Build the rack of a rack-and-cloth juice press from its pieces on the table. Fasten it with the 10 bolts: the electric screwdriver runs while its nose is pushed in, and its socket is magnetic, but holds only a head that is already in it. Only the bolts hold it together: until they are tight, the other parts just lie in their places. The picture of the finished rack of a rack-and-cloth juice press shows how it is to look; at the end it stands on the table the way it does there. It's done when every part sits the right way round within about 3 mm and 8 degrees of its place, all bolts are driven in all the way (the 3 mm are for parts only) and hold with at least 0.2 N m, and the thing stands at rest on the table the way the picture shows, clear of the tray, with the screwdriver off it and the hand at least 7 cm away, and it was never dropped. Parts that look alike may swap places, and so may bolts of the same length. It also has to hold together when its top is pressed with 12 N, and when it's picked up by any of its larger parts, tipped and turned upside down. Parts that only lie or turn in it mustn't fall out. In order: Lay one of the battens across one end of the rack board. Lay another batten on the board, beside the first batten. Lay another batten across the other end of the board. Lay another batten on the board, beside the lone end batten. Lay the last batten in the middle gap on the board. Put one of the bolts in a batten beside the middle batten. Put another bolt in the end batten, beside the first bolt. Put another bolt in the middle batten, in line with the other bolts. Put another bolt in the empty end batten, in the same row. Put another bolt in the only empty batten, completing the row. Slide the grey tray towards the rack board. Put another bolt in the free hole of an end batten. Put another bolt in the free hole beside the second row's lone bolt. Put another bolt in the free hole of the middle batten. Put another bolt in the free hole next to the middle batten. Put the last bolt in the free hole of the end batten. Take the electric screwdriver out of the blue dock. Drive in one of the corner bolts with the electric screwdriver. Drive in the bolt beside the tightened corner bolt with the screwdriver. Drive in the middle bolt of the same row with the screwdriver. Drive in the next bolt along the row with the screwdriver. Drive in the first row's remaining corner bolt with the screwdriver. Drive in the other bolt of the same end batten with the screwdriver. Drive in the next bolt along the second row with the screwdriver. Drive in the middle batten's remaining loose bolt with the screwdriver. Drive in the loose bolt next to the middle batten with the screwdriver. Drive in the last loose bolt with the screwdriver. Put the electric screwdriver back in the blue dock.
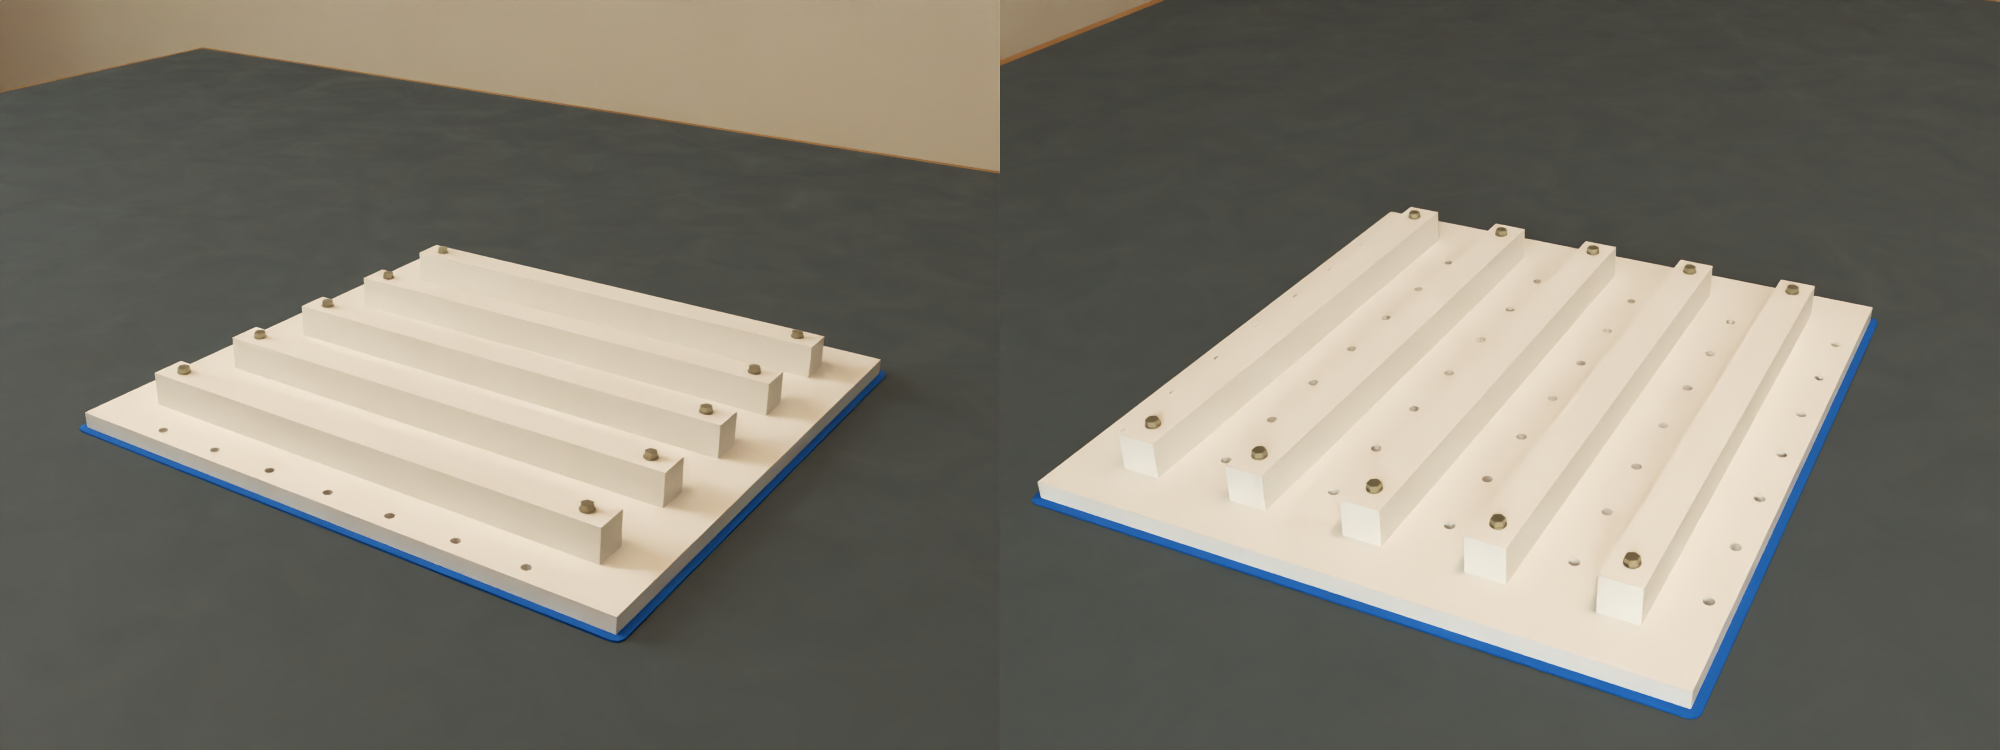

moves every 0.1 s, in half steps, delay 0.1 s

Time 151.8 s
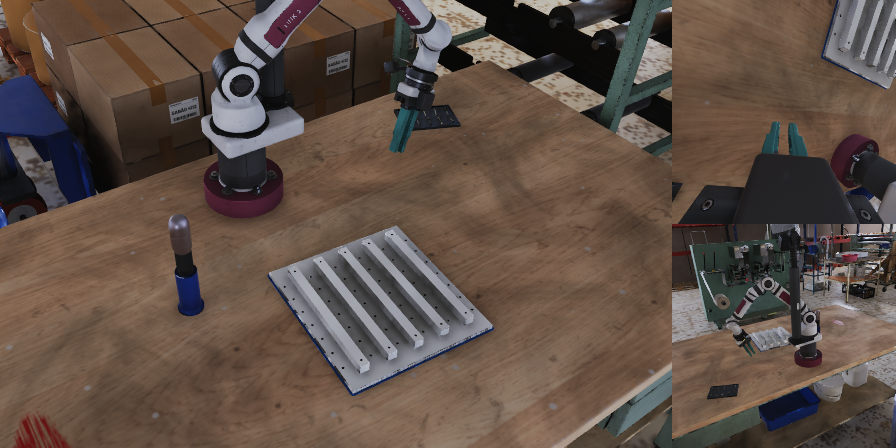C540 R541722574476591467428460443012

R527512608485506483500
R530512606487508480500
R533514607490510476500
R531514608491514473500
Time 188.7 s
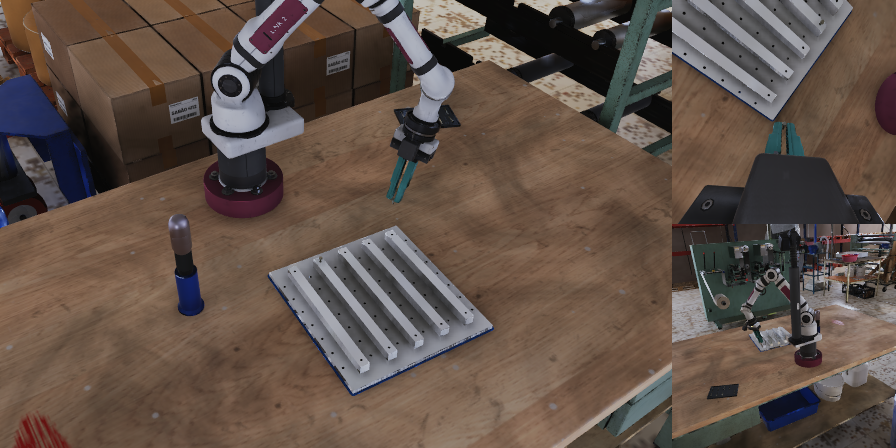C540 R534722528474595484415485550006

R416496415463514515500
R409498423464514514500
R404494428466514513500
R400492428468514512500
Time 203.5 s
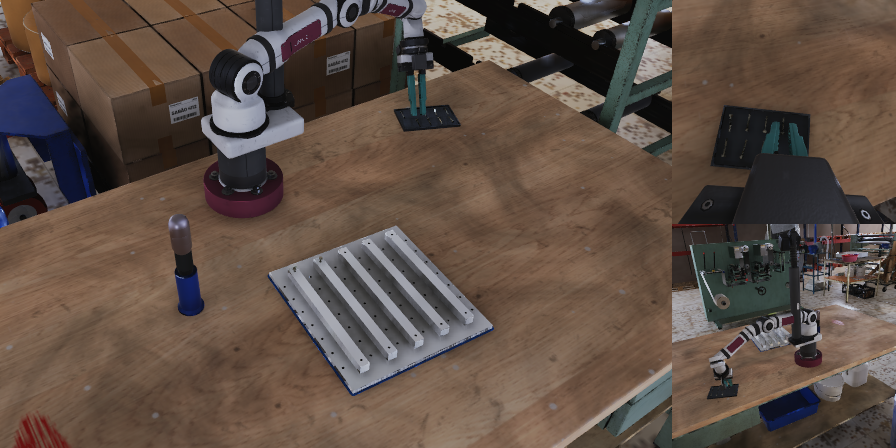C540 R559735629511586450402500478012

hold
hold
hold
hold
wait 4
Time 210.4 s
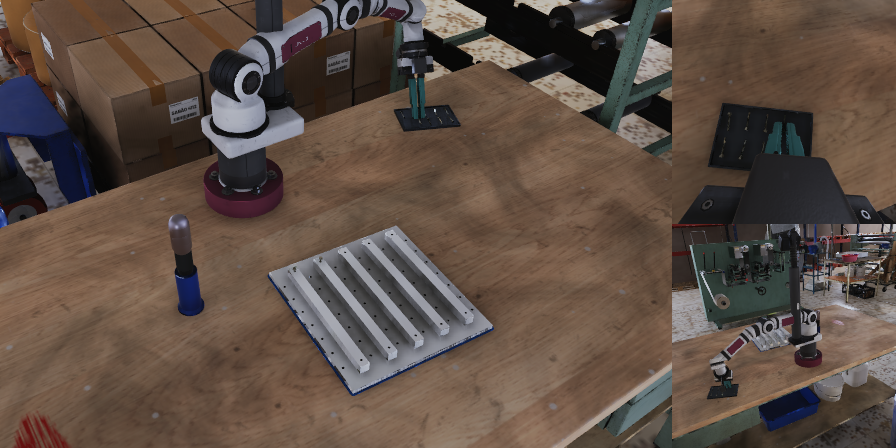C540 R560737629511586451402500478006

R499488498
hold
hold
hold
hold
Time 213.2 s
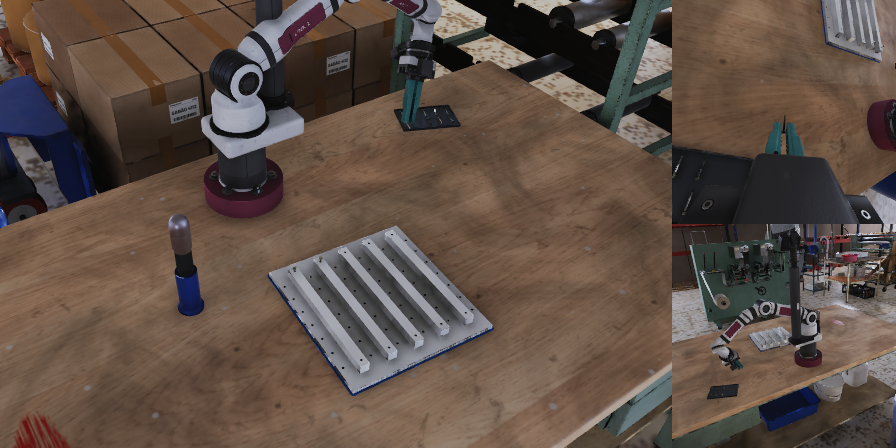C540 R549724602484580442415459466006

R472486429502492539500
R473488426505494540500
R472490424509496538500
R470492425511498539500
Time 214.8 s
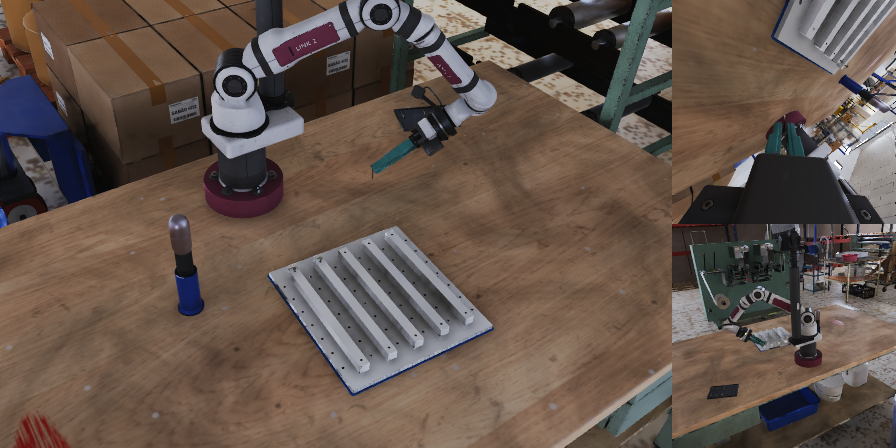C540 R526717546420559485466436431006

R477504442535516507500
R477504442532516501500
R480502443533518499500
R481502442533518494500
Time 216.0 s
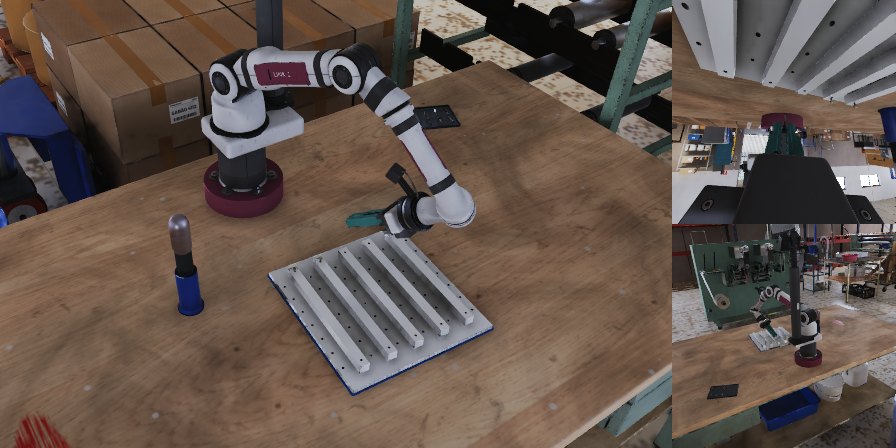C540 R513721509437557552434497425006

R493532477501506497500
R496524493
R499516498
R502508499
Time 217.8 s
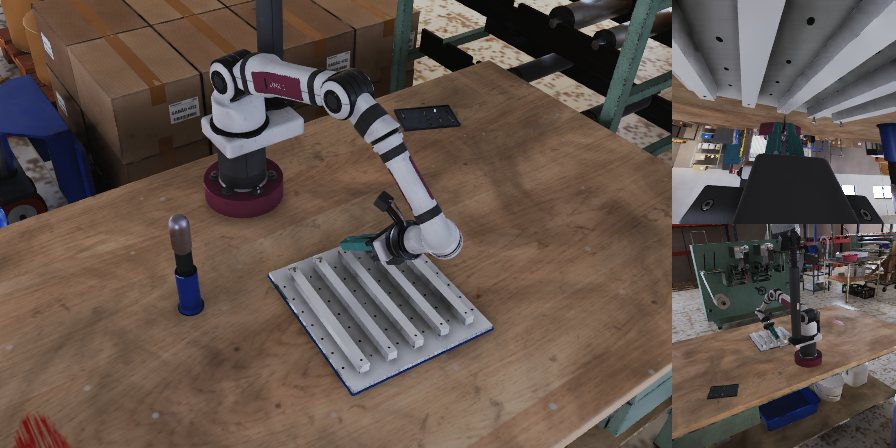C540 R512728502442558557430501428006

R501508502
R501510502
R500510500
R500510500
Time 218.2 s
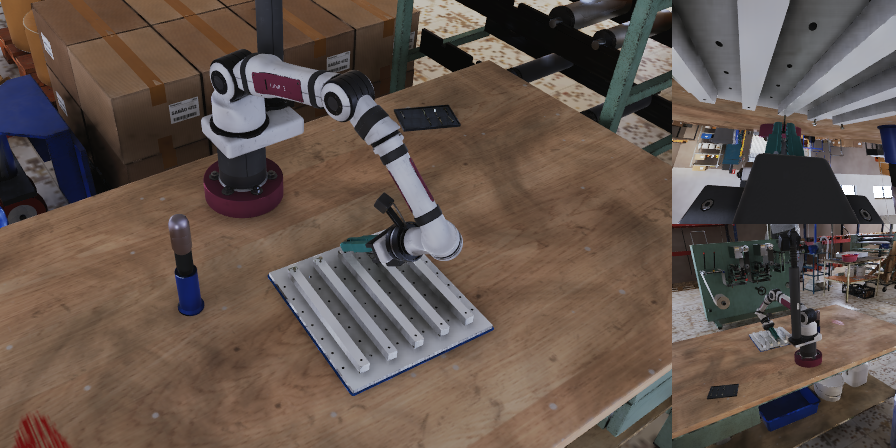C540 R512729502442558557430501428006

R500510500
R500510500
R500508500
hold
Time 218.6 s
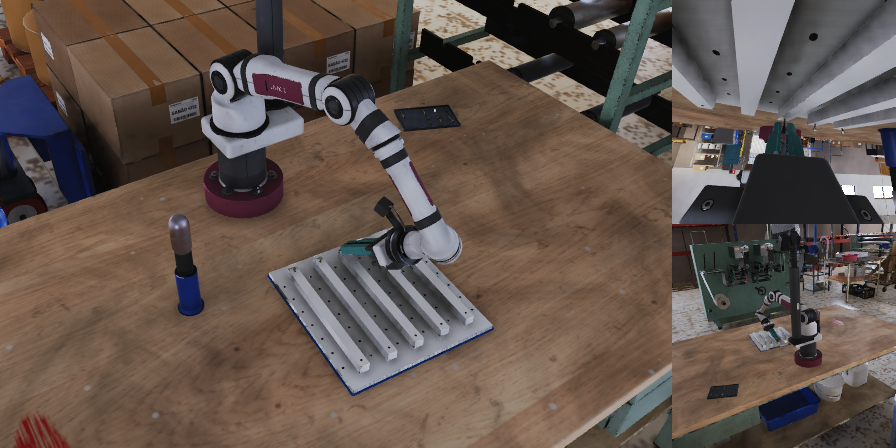C540 R512731503442558557430501428006

R500502500500500500514
R500500500500500500507
hold
hold
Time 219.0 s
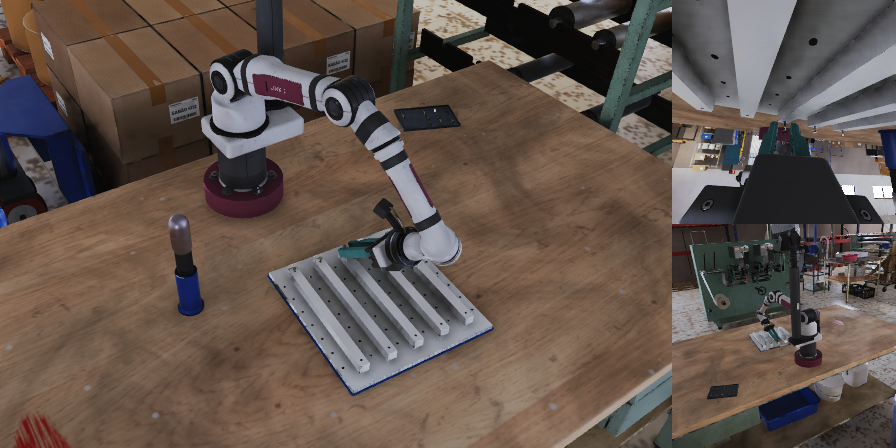C540 R512732503442558557430501428020

hold
hold
hold
hold
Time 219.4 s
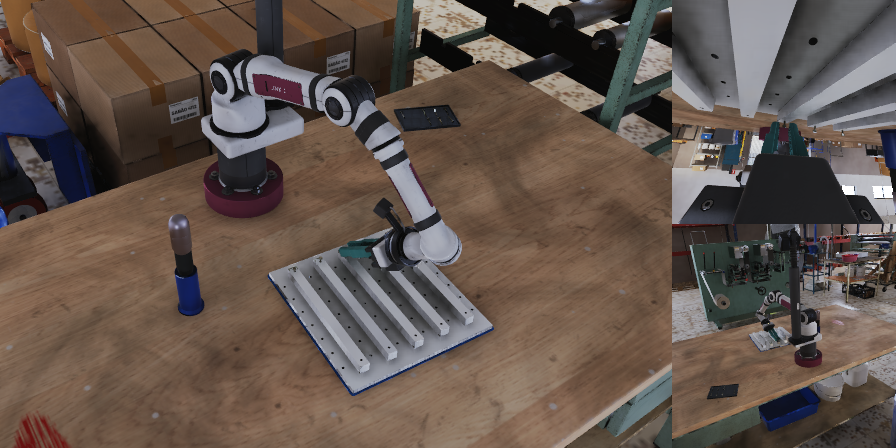C540 R512732503442558557430501428013

hold
hold
hold
hold
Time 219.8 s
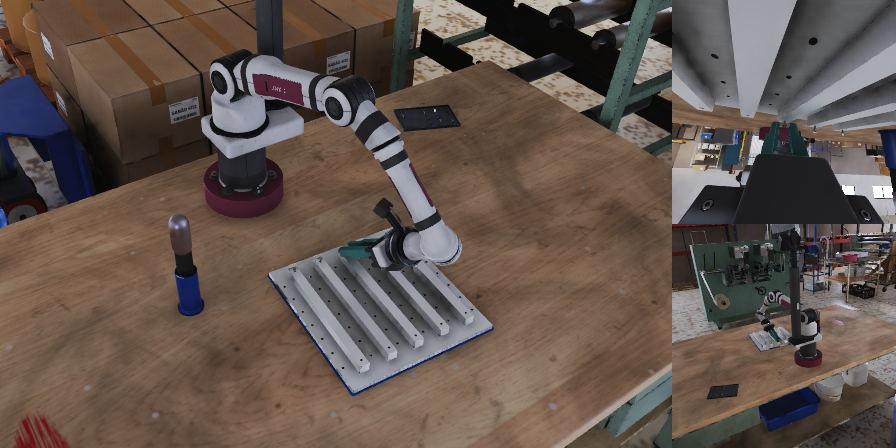C540 R512732503442558557430501428013

hold
hold
hold
hold
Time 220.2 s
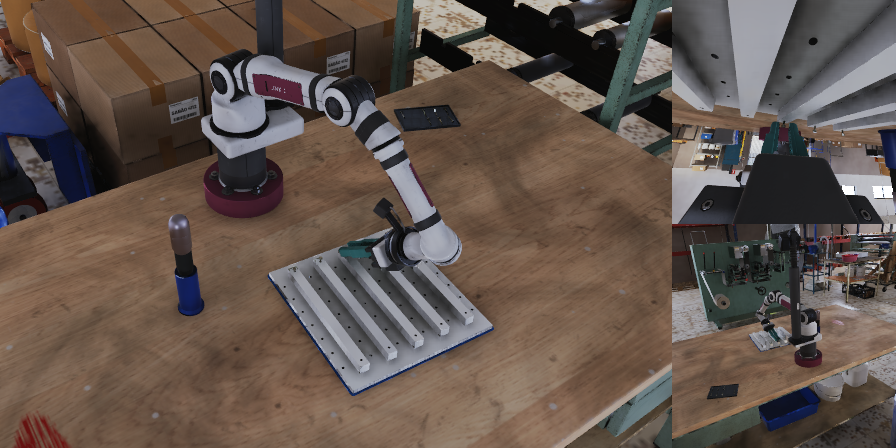C540 R512732503442558557430501428013

hold
hold
hold
hold
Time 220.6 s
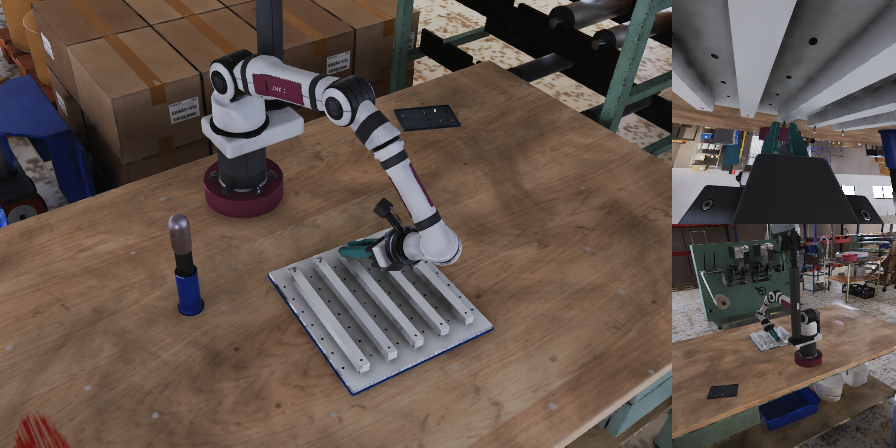C540 R512732503442558557430501428013

hold
hold
hold
hold
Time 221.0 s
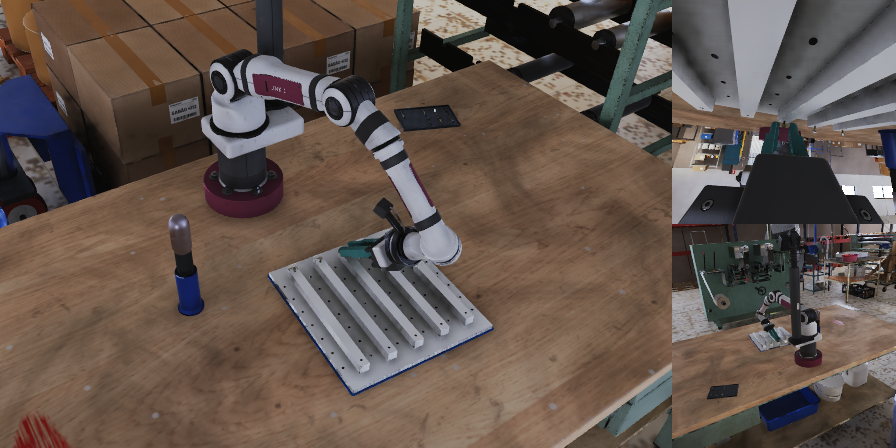C540 R512732503442558557430501428013

R500494500
R500484500499500498500
R506470508499498498500
R515460519499494498500
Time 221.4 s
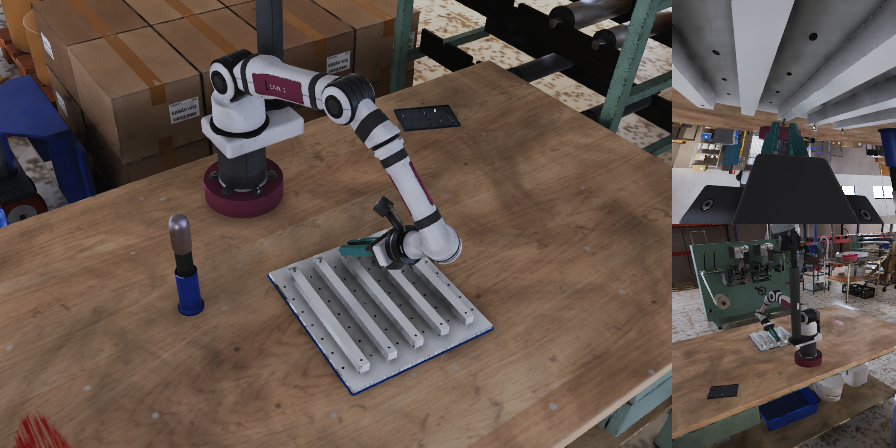C540 R512730503442558557430501428013

R526460545497490499500
R535470572497488499503
R544482590496492497500
R550488596495498496500
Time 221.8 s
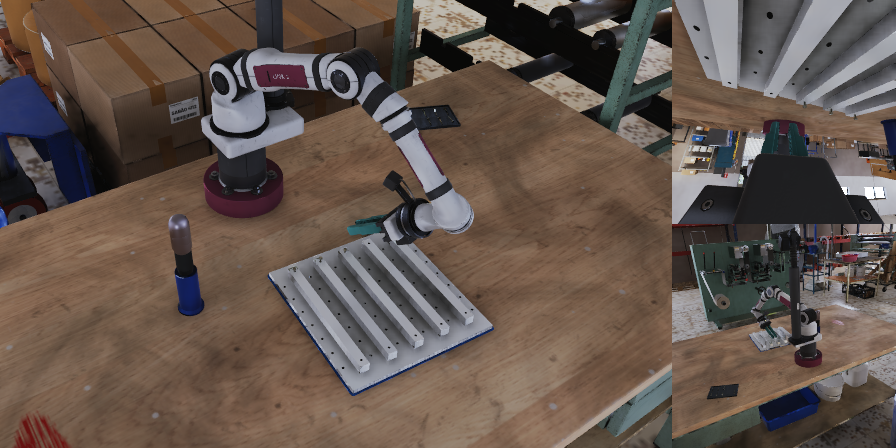C540 R516723511439560552435500424013

R553494599495502496496
R556496595493504495500
R556498595494506492500
R557496597493508490500
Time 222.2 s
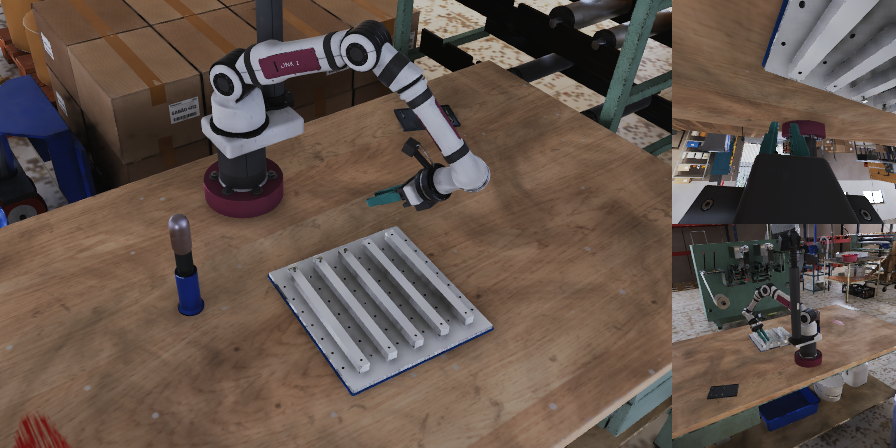C540 R527721531440564548436498423013

R555498598494510489500
R552498597494512489500
R552498597494514489500
R555498598496516488500
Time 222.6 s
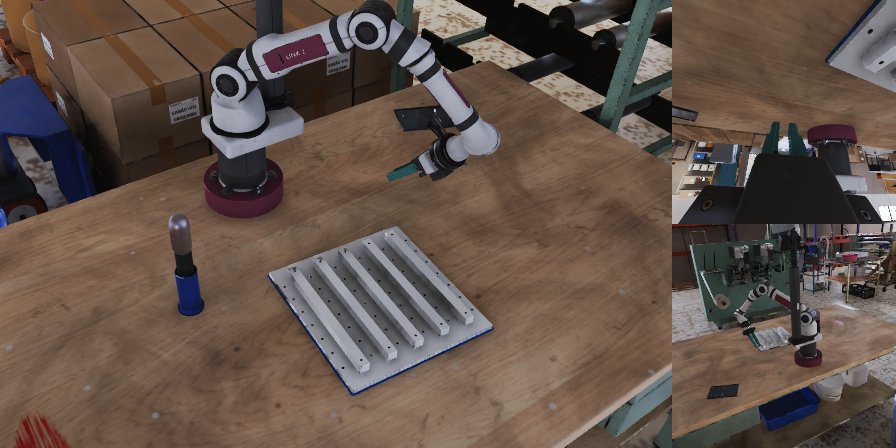C540 R538721550447571547432498427012

R558502599496516488500
R559508600499518489500
R555510602499520489500
R554508600500522491500
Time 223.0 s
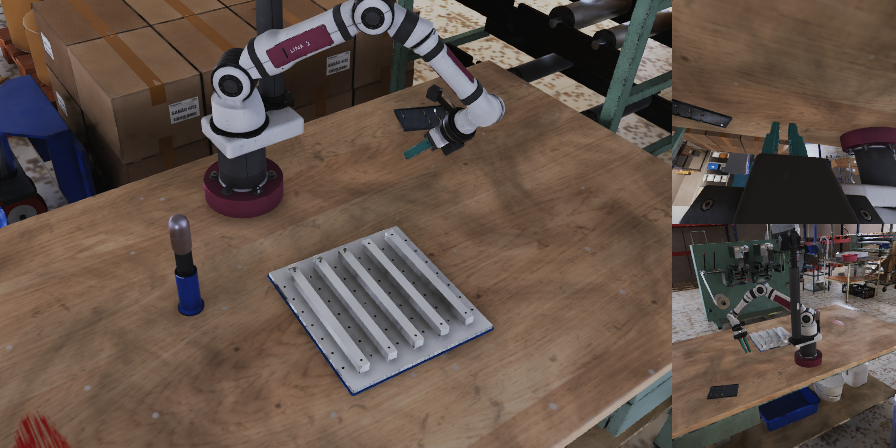C540 R549721571457575549425501434012

R555508598503524492500
R555512598503526492500
R555516598503528494500
R558516599506528495500
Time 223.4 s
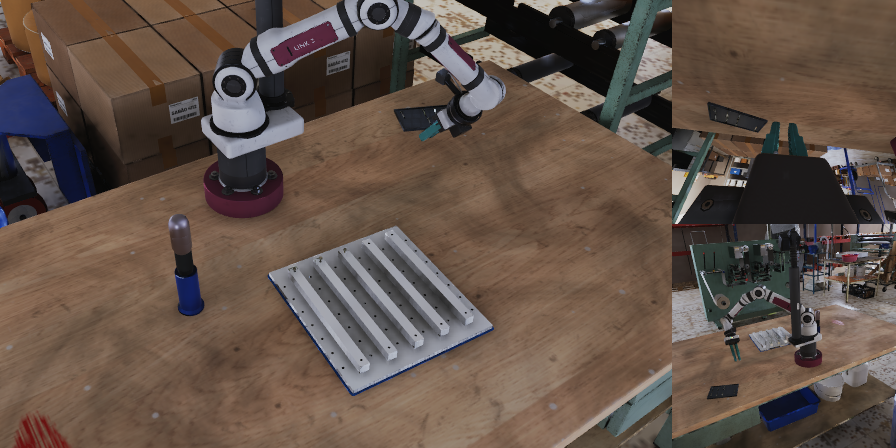C540 R558723588467577554417504444012

R559516600506528495500
R558514603507530496500
R557514601509528495500
R555516598510524493500
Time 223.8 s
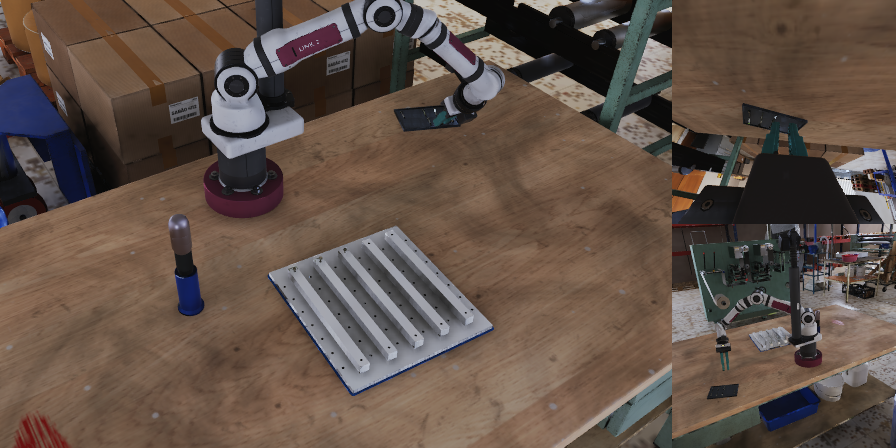C540 R571726612480576562408507462012

R549524585509516491500
R539534567507508492500
R527534543
R513530520
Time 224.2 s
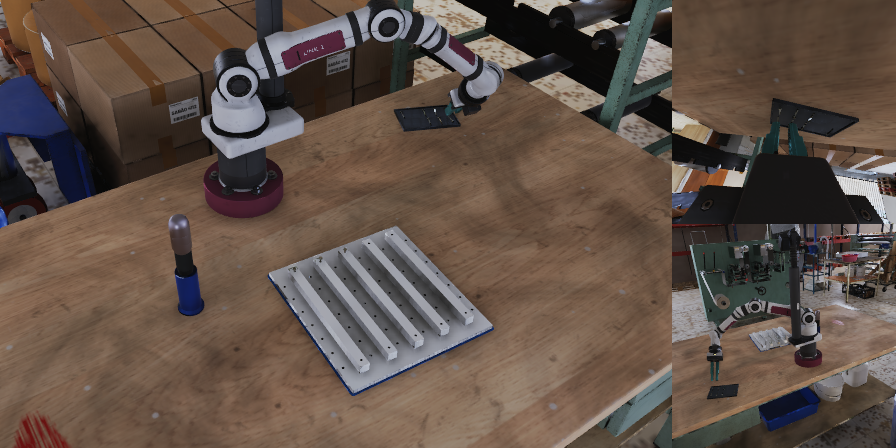C540 R580731629490573567405512473012

R505520506
R503512501
R501506502
hold
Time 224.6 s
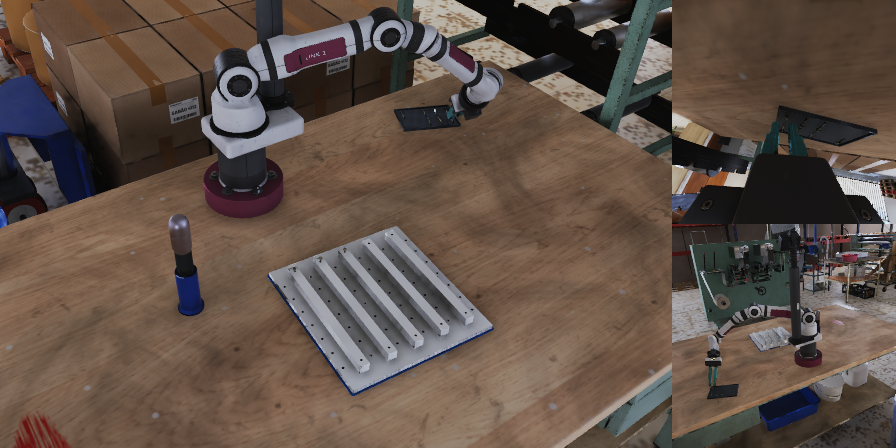C540 R582735632491573568405513473012

hold
hold
hold
hold
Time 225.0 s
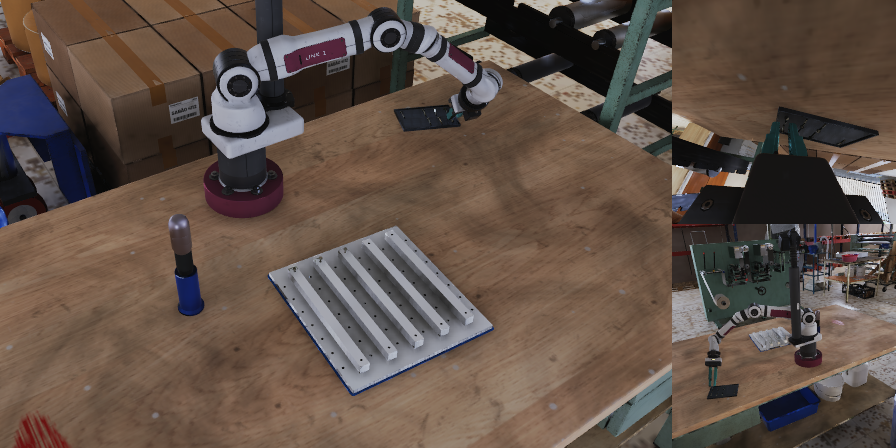C540 R582736632491573568405513474012

hold
hold
hold
hold
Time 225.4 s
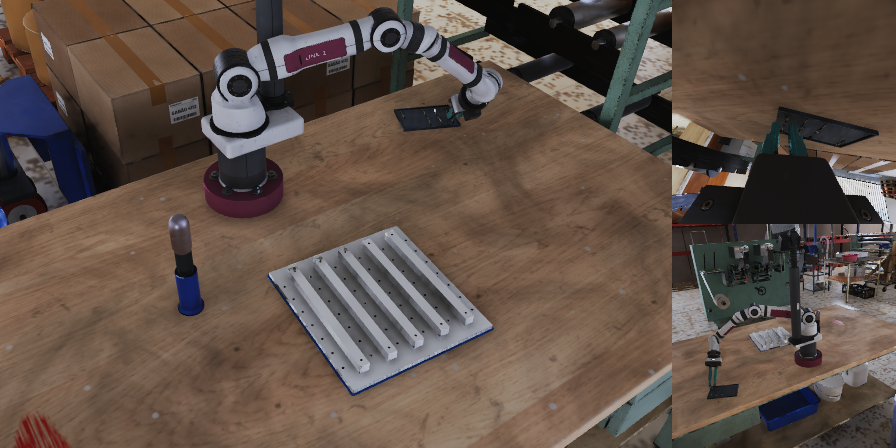C540 R582736632491573568405513474012

hold
hold
hold
hold
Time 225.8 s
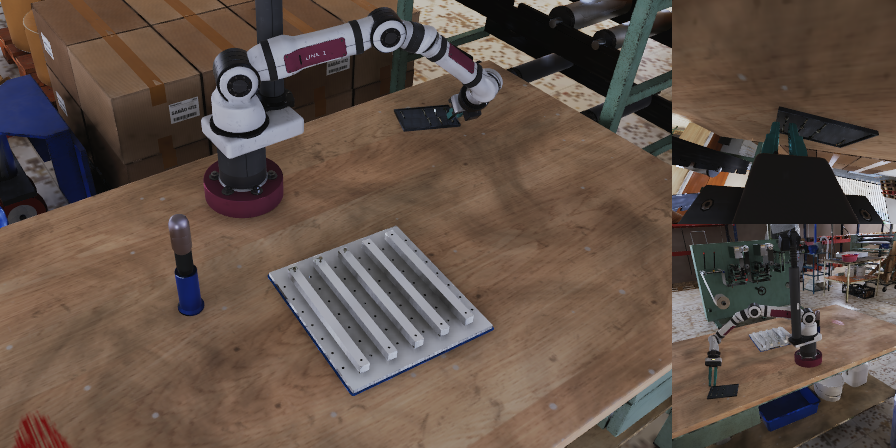C540 R582736632491573568405513474012

hold
hold
hold
hold
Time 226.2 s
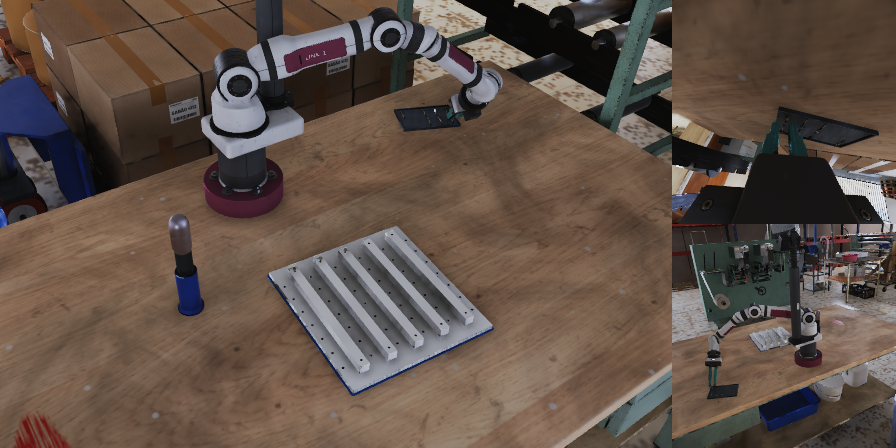C540 R582736632491573568405513474012

hold
hold
hold
hold
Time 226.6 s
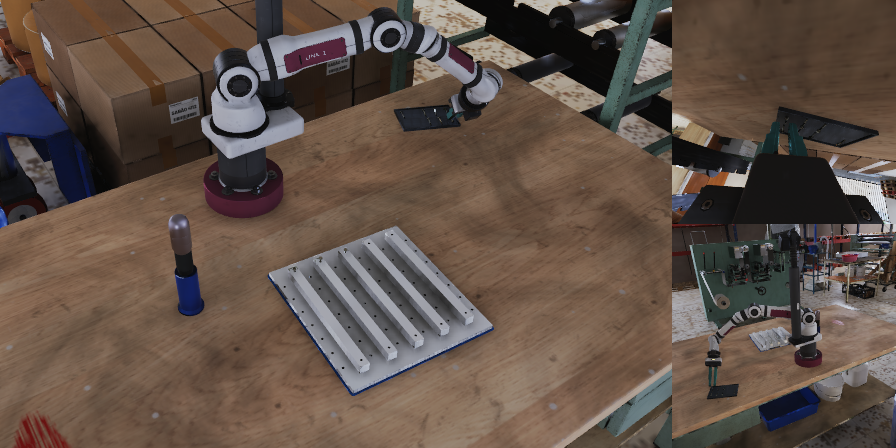C540 R582736632491573568405513474012

hold
hold
hold
hold
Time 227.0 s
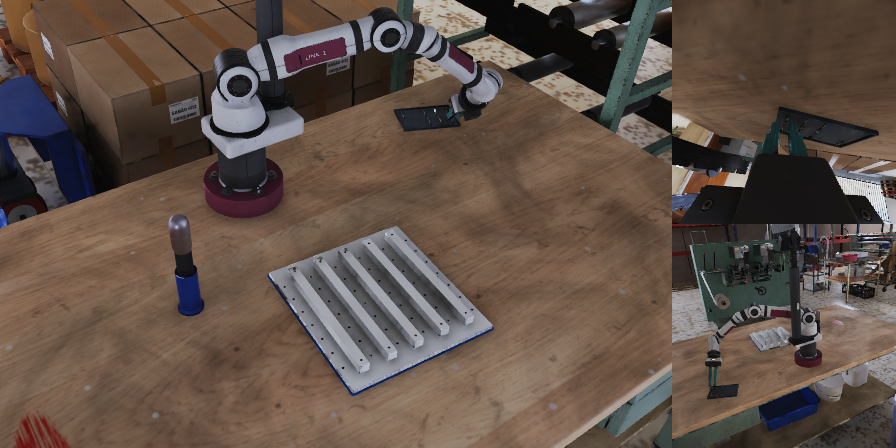C540 R582736632491573568405513474012

hold
hold
hold
hold
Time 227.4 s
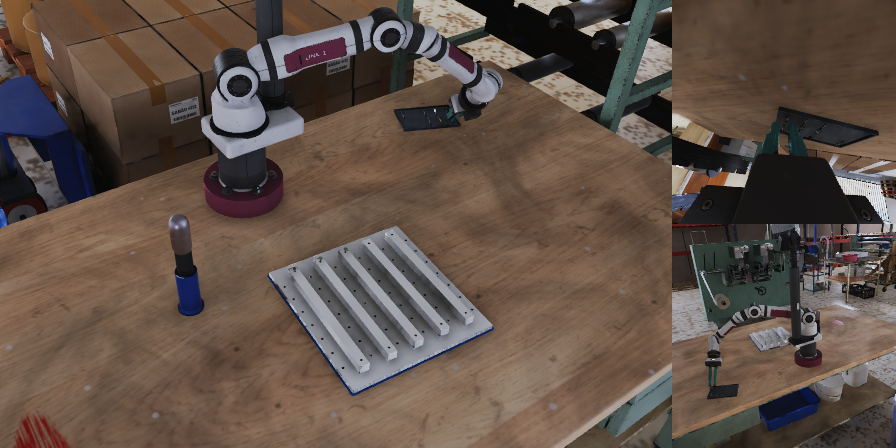C540 R582736632491573568405513474012

hold
hold
hold
hold
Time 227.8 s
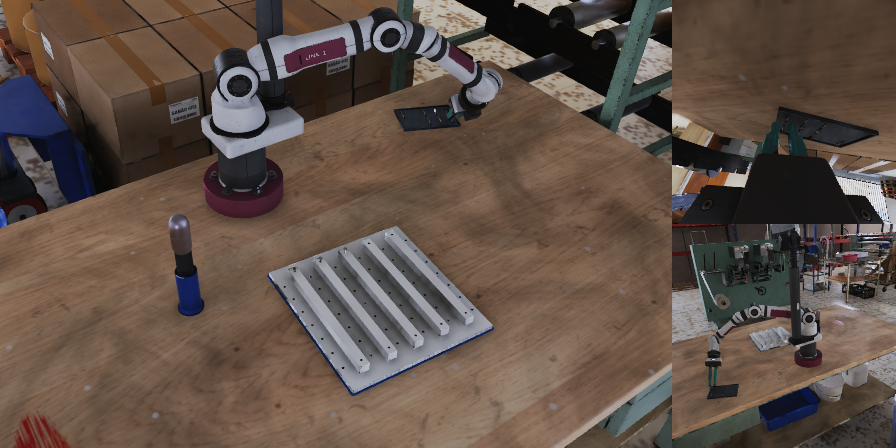C540 R582736632491573568405513474012

hold
hold
hold
hold
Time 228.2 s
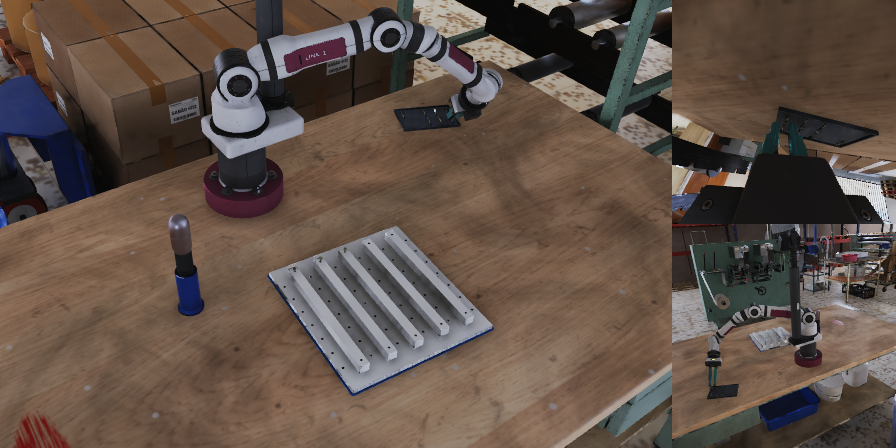C540 R582736632491573568405513474012

hold
hold
hold
hold
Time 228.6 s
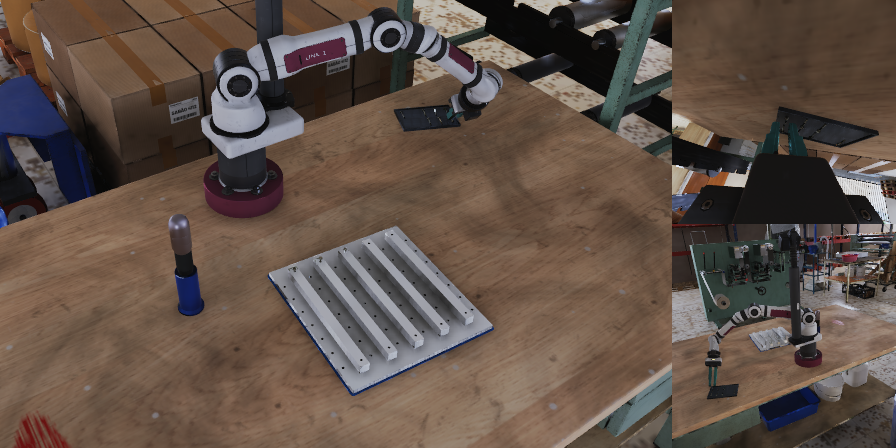C540 R582736632491573568405513474012

hold
hold
hold
hold
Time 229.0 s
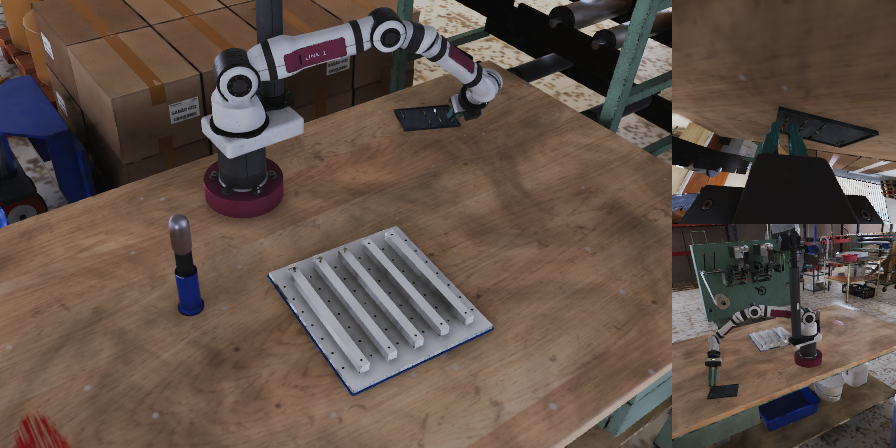C540 R582736632491573568405513474012

hold
hold
hold
hold
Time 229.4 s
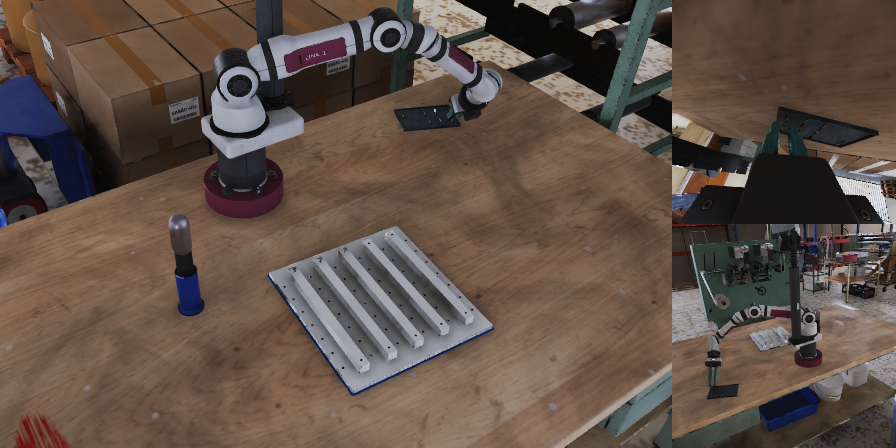C540 R582736632491573568405513474012

hold
hold
hold
hold
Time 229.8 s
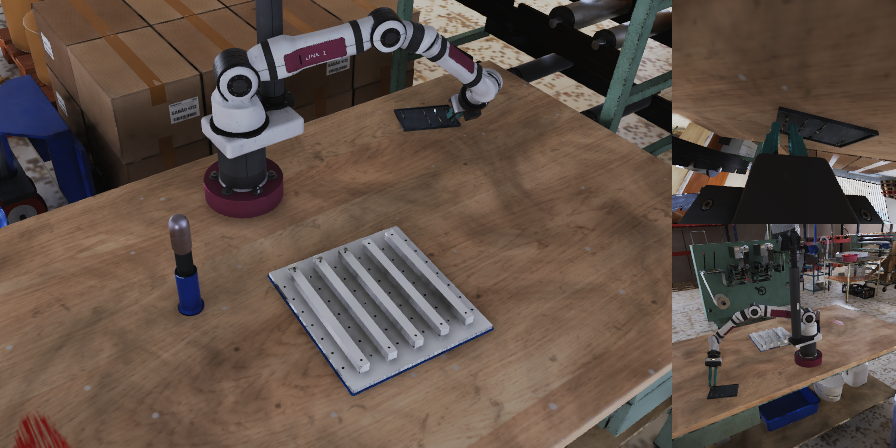C540 R582736632491573568405513474012

hold
hold
hold
hold
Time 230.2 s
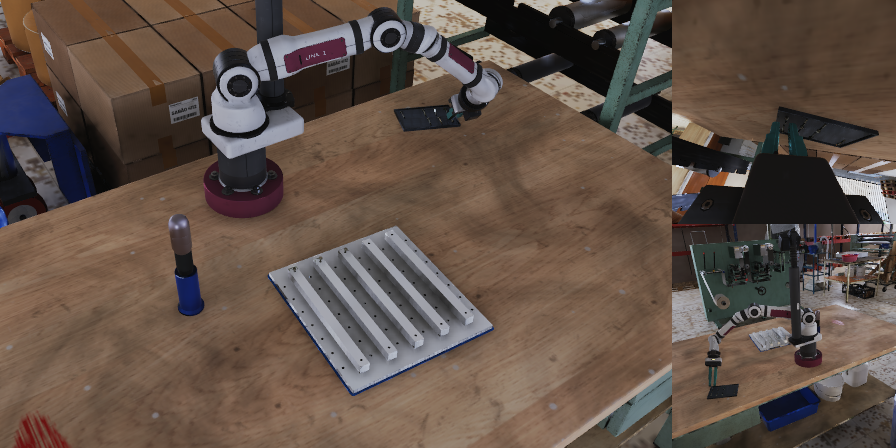C540 R582736632491573568405513474012

hold
hold
hold
hold
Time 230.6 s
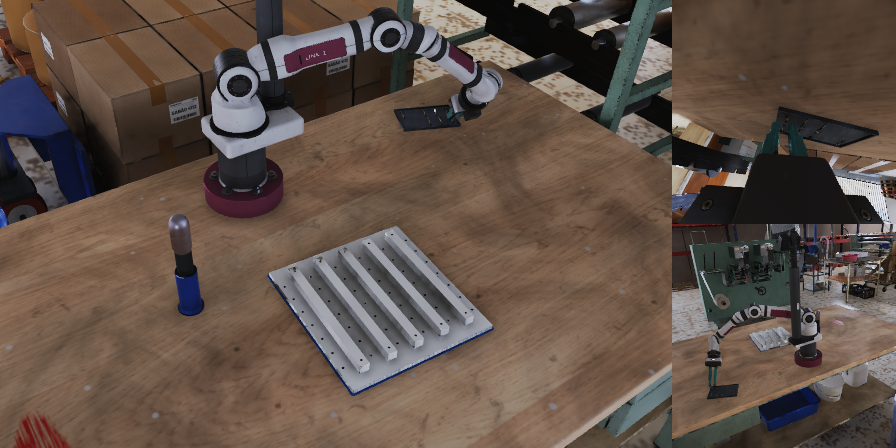C540 R582736632491573568405513474012

hold
hold
hold
hold
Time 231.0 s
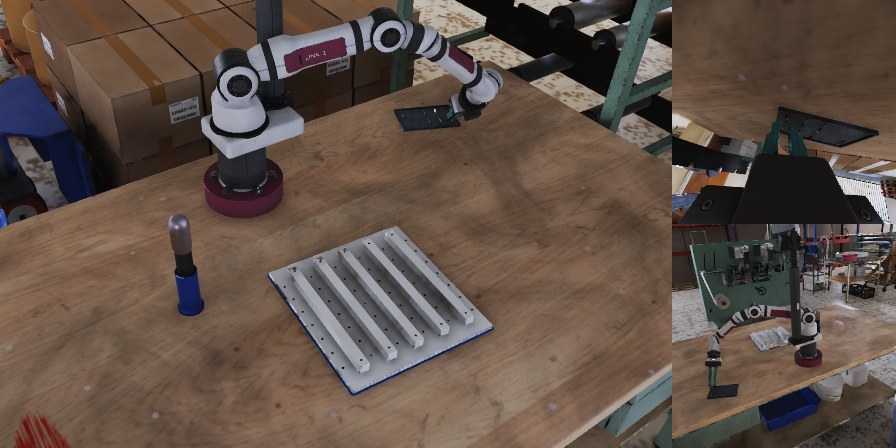C540 R582736632491573568405513474012

hold
hold
hold
hold
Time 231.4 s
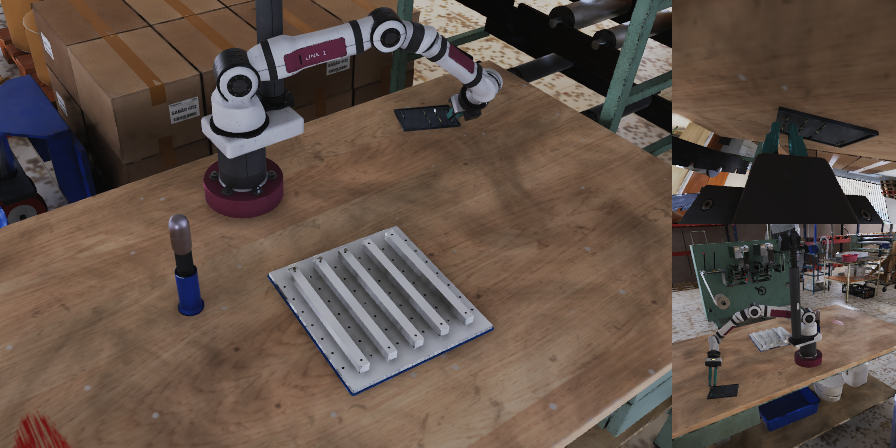C540 R582736632491573568405513474012

hold
hold
hold
hold
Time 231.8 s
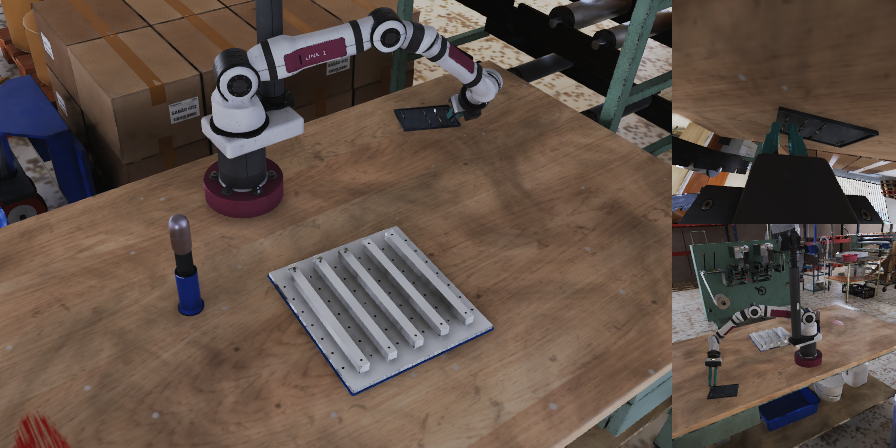C540 R582736632491573568405513474012

hold
hold
hold
hold
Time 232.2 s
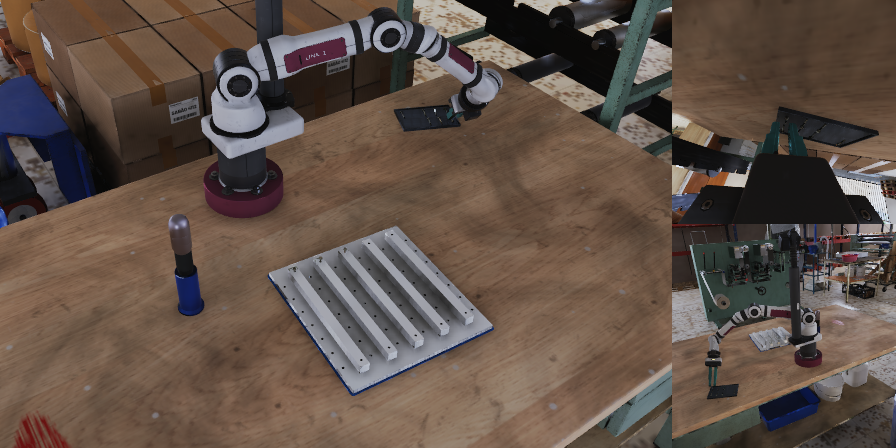C540 R582736632491573568405513474012

hold
hold
hold
hold
